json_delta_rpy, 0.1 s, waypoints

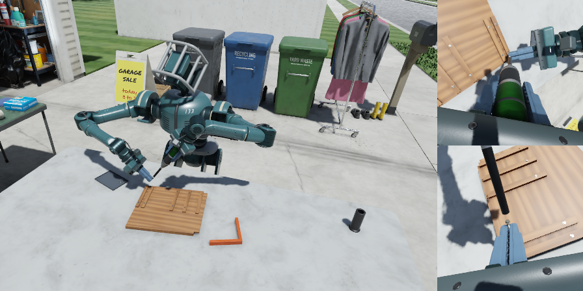R 384 -43 87, -1 71 -70, 100 0 0, 2. L 388 76 244, 0 -57 -82, -47 -73 50, 35. Base. Camera 1360 533 930, -83 -21 -51, -27 96 4

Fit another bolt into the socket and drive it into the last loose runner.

{"right": {"position": {"x": -0.4, "y": 0.4, "z": 1.0}, "grip": 0.00}, "left": {"position": {"x": -0.9, "y": 0.0, "z": 1.2}, "rotation": {"roll": -0.2, "pitch": 0.0, "yaw": 0.0}, "grip": 0.00}, "base": {"forward": 0.3, "left": -0.2, "turn_left": 0.0}}
